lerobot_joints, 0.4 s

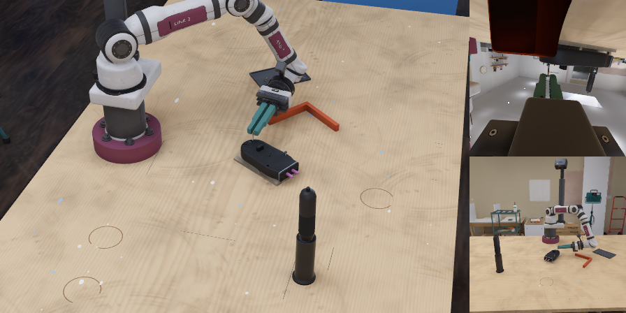R joints -38 75 76 -87 128 -65, 315 47 68, -19 -97 -17, 98 -19 -1, 6. Camera 686 -1460 1160, -21 77 -60, 96 26 -1
{"j1.pos": -38.0, "j2.pos": 74.9, "j3.pos": 76.4, "j4.pos": -87.0, "j5.pos": 128.0, "j6.pos": -64.7, "grip.pos": 8}

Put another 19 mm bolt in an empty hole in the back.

{"j1.pos": -38.2, "j2.pos": 75.6, "j3.pos": 76.1, "j4.pos": -86.5, "j5.pos": 127.5, "j6.pos": -64.1, "grip.pos": 0}
